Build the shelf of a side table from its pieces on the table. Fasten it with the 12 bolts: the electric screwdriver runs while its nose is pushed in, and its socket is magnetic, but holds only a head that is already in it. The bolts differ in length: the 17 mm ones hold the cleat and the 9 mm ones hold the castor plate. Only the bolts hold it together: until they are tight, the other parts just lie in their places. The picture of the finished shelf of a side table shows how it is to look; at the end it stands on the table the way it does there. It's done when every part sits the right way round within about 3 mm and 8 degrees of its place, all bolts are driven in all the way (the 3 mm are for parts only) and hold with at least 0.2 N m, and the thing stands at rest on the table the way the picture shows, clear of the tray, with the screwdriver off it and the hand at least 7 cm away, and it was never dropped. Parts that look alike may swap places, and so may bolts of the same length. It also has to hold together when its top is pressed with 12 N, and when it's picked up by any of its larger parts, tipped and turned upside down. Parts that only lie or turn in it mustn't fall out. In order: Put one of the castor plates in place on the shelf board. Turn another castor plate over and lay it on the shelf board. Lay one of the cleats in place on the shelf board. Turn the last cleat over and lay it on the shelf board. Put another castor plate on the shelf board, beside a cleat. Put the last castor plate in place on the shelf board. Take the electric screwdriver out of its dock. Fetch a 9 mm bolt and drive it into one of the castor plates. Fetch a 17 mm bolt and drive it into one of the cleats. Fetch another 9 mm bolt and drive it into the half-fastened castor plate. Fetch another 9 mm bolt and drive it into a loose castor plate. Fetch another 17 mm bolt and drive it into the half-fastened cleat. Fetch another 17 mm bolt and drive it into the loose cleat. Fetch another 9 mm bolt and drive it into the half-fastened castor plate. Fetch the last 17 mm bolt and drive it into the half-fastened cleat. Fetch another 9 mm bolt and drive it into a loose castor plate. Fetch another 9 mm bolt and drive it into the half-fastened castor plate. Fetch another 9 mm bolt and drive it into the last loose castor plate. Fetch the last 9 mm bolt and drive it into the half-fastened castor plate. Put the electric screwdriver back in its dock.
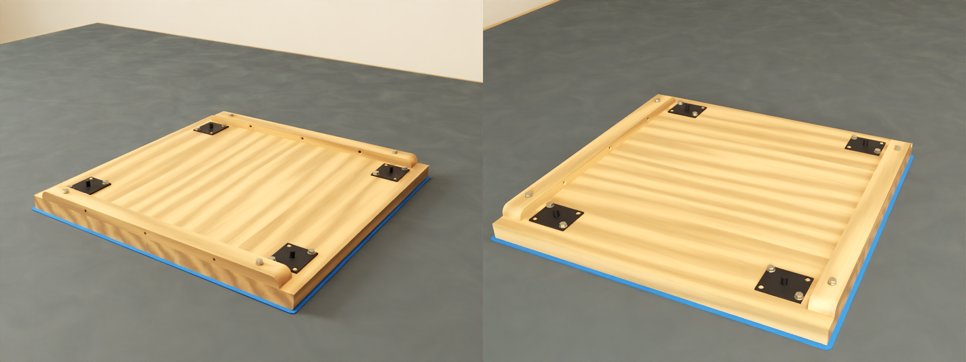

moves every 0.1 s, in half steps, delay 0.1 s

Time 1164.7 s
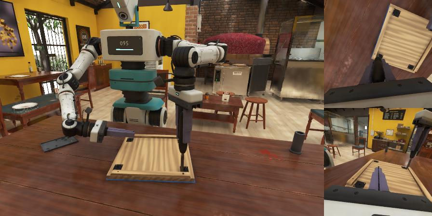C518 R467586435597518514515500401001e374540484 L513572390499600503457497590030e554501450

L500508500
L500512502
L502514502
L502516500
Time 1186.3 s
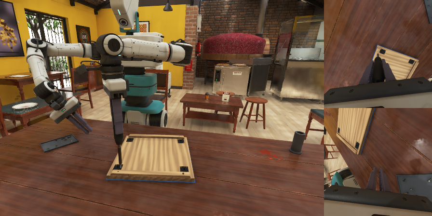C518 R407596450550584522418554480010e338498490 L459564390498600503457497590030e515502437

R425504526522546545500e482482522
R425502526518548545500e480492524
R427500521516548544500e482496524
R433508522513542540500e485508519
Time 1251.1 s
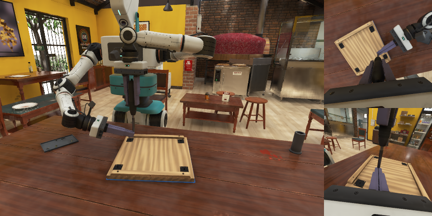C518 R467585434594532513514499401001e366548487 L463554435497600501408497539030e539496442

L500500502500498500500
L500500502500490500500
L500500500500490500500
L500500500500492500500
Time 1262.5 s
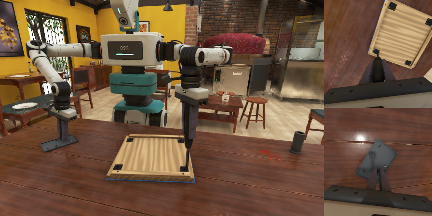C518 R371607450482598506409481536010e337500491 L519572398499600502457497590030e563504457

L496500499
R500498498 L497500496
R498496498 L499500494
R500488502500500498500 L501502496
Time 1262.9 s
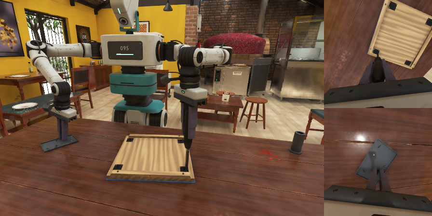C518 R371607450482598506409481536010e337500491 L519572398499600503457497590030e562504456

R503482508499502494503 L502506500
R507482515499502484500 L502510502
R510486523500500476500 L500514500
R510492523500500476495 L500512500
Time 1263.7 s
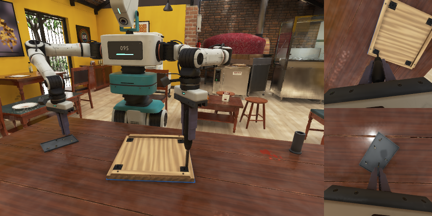C518 R374602455502600505407500536007e328499503 L519573398499600503457497590030e562505456

L502514500
hold
hold
hold
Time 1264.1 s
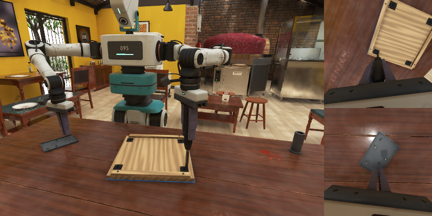C518 R374602455502600505407500536007e328499503 L519573398499600503457497590030e562505456

hold
hold
hold
hold
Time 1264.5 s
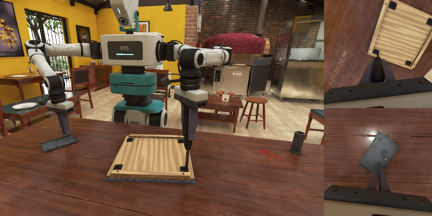C518 R374602455502600505407500537007e328499503 L519573398499600503457497590030e562505456

hold
hold
L500512500
hold
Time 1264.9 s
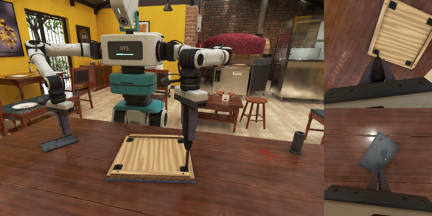C518 R374602455502600505407500536007e328499503 L519573398499600503457497590030e562505456

hold
hold
L502512500
hold
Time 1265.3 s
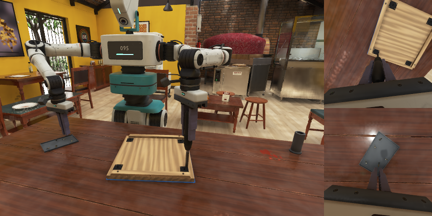C518 R374602455502600505407500536007e328499503 L519574398499600503457497590030e562505456

L502512500
hold
hold
hold
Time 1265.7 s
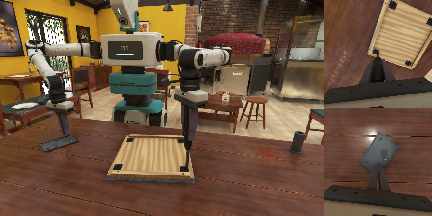C518 R374602455502600505407500536007e328499503 L519574398499600503457497590030e562505456

hold
L500512500
hold
hold
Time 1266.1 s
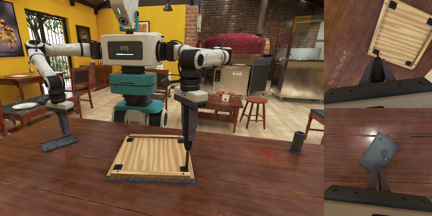C518 R374602455502600505407500536007e328499503 L519574398499600503456497590030e562505456

hold
hold
hold
hold
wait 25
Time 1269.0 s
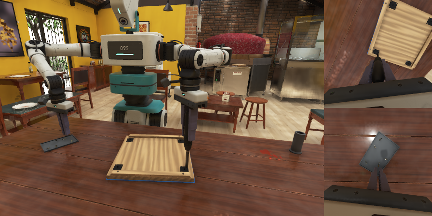C518 R374602455502600505407500536007e328499503 L519574398499600503457497590030e562505456

hold
hold
hold
hold
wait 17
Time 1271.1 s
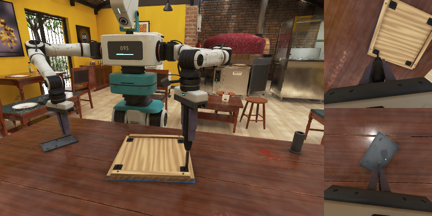C518 R374602455502600505407500536007e328499503 L519574398499600503457497590030e562505456

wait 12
R499504496 L500508500
R497510494 L500500500
R497516492 L498486502
R496518491 L493474505
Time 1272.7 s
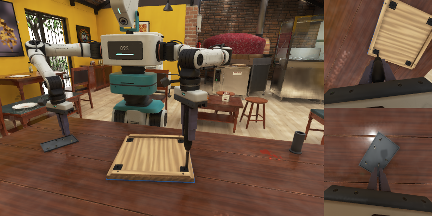C518 R374603455502600506407500537007e328500503 L519573398499600503457497590030e562505456

R497516492 L480460514
R498514498 L468452524
R500512500e505500493 L454454537
R500510502 L441456547
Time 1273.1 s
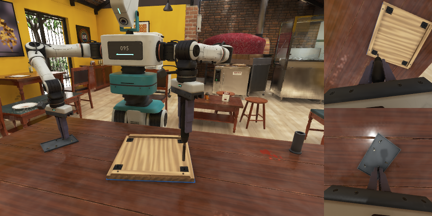C518 R373607453502600506407499536007e329502501 L515566401499600503457497590030e562503456

R500506502 L435458554
R500504502500500500493 L435460558
L435458556
L433460557
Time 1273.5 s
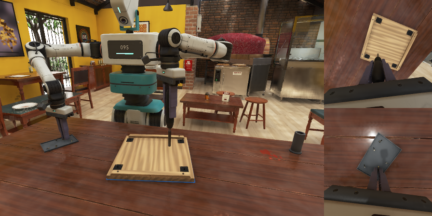C518 R373608453502600505407500536007e329501501 L501557412499600502457497590030e560500455

L435464554
L434468551
L434466551
L434464551e460470479
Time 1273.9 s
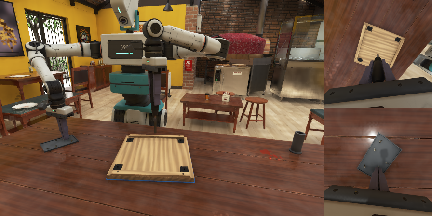C518 R373608453502600505407500536001e329501501 L486549424499600503457497590030e554497450

Re500502500 L441470547e465458484
L452478537
L466492524
L479508518
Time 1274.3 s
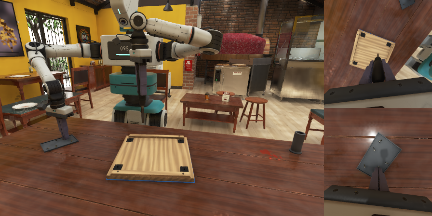C518 R373608453502600505407500536001e329501501 L473543435499600503457497590030e545490446

L489512508
L496510501
L500506500
hold
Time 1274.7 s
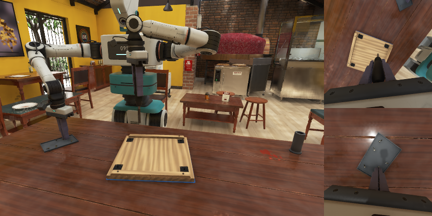C518 R373608453501600505407499536001e329501501 L471545437498600503457497590030e543491445

hold
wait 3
R500502502 L498502498
R500496502 L492508499
R502488500502500498500 L484516499
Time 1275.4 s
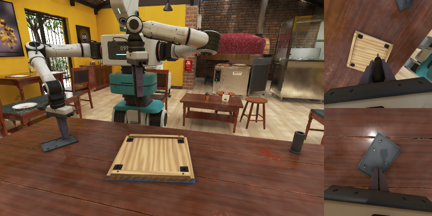C518 R373608453501600505407499536001e329501501 L471545437498600503457497590030e544492445

R507476495501494494500 L479520498
R518472485500486490500 L477520498
R532474474499476482500 L481516497
R546478461497466474500 L487510498
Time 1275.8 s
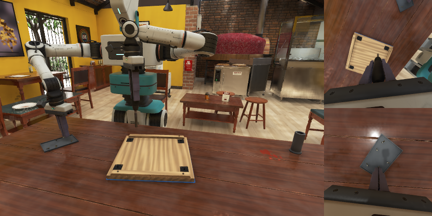C518 R375603452506600506405503532001e329500501 L466550436499600503457497590030e540493443

R560488449494456467500 L494504499
R567494441491450463500
R568496439487448460500
R569494441482448458500
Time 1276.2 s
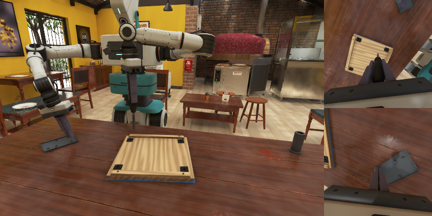C518 R389600441527596508404527500001e332505497 L465552436498600503457497590030e538494442

R567492443480450459500
R568490447476454460500
R572488459472456458500
R575486474468456459500
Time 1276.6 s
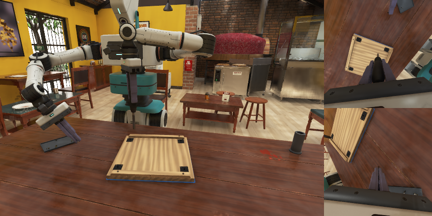C518 R406597429553584511425552460001e340516490 L465551436498600503457497590030e539494442

R577490486466460459500
R581492498464462458500
R586492505462464456500
R591490508460468456500
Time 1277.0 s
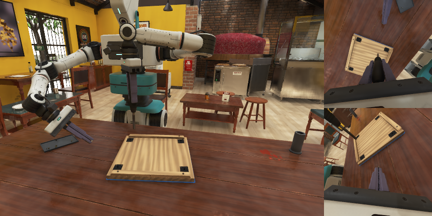C518 R424593427574566513461557427001e348527487 L465551436498600503457497590030e539494442

R593490510458472457500
R593490508456476457500
R591488510454480458500
R585488511454482461500
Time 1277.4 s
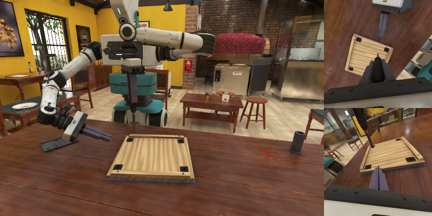C518 R444590430589543514497537407001e357540488 L465551436498600503457497590030e539494442

R577488509459486467500
R568490508469492473500
R556494506478496482500e536516498
R541494505488498490500
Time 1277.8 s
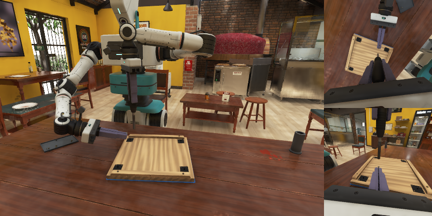C518 R460587434597522514513506401001e368549489 L465551436498600503457497590030e539494442

R525496504495498497500
R514498501
hold
hold
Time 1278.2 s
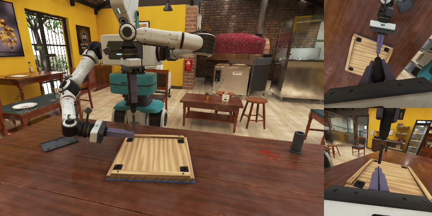C518 R467586435597518514514500401001e372550488 L465552436498600503457497590030e539494442

hold
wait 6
L500502500
L500510498
L501516496
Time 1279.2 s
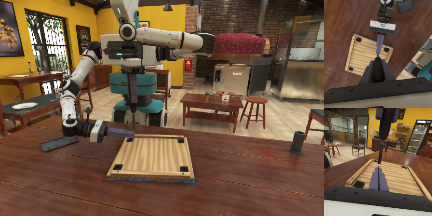C518 R467586435597519514514500401001e372550488 L465552436498600503457497590030e539494442

L500514498
L498508500
hold
hold
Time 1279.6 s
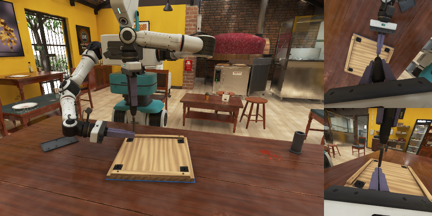C518 R467586435597519514514500401001e372550488 L465555436499600503457497590030e539495442

R502496500500500498500
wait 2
R500496500
L498500500
L496498499
L500500498
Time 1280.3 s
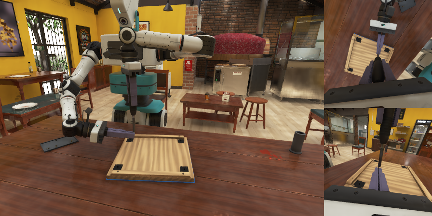C518 R467586435597519514514500401001e372550488 L464554436499600503457497590030e538495442

L504502499
L507502503
L505500505
L501500506
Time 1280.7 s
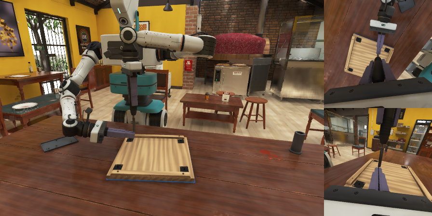C518 R467586435597519514514500401001e372550488 L465554436498600503457496590030e539495442

L497500507
L495500505
L494500501
L495498497
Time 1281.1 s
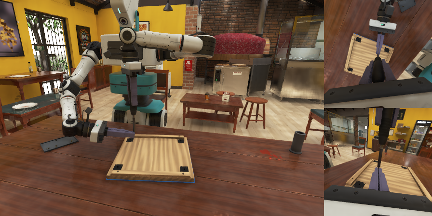C518 R467586435597518514515500401001e372550488 L464555436499600502457498590030e539495442

L499498494
L501498496
L504500497
L504498499
